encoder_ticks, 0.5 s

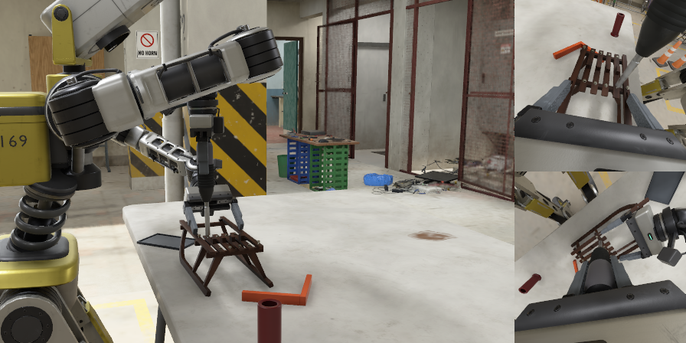R joints 109 2 -94 103 -73 84 -61, 310 71 255, 2 -1 -100, 34 94 0, 37. L joints 53 66 -84 115 -55 34 -76, 347 104 107, 3 -85 -52, -100 -3 0, 103. Torso joints 403. Base. Camera 22 -1134 447, 32 93 -16, 95 -32 0
3284,2073,983,3218,1215,3004,1354,37,2655,2798,1087,3358,1419,2438,1178,103,403,0,0,2048

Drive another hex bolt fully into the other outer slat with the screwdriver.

3277,2075,976,3222,1203,2994,1356,27,2656,2796,1082,3355,1411,2438,1182,103,403,0,0,2048
